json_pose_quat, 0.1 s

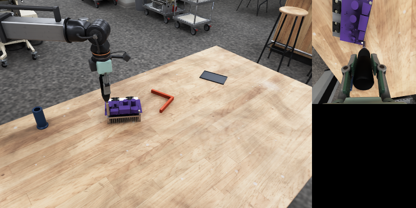R 612 622 198, 0 2 -100, 97 -24 0, 33. Base. Camera 1329 274 723, -60 52 -61, 63 78 4
{"arm": {"position": [0.612, 0.622, 0.198], "rotation": [0.006, -0.789, -0.615, -0.005], "gripper": 0.033}, "base": [0.000, 0.000, 0.000]}

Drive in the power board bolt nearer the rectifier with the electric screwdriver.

{"arm": {"position": [0.610, 0.623, 0.199], "gripper": 0.015}}
